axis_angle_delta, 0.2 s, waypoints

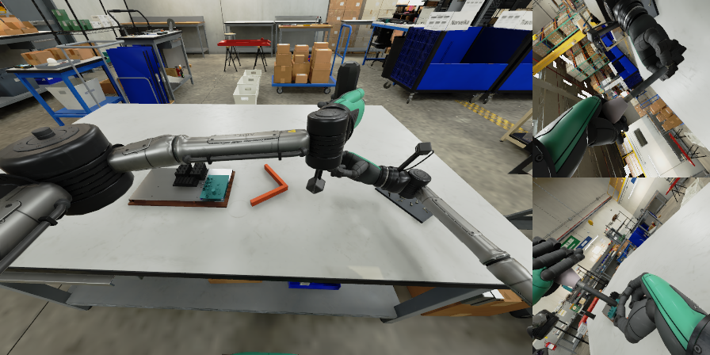R 567 -149 125, -34 94 7, 94 34 0, 0, tips 18 40 106, 20 52 108, 6 44 68, -10 42 61, -21 40 55. L 620 -124 258, 96 24 -12, -23 97 6, 0, tips 16 -62 116, 22 -47 118, 5 -32 116, -10 -38 76, -22 -36 73. Base. Head 2 29. Camera 201 2 431, 72 2 -69, 3 -100 -1

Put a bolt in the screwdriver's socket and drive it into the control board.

right position: 0.0 0.0 0.1; thumb: 0.2 0.4 -0.2; index: 0.1 -0.4 -0.2; middle: 0.0 0.0 0.1; ring: 0.0 -0.1 0.1; little: -0.1 0.0 0.0
left position: 0.2 -0.9 0.1; rotation: 0.01 -0.10 -1.00 8.5; gripper: 0.1; thumb: 0.9 -1.2 -0.7; index: -0.3 1.1 -0.6; middle: 0.0 0.0 0.0; ring: 0.0 -0.2 -1.0; little: 0.1 -0.3 -1.4
base: 0.0 0.0 0.0
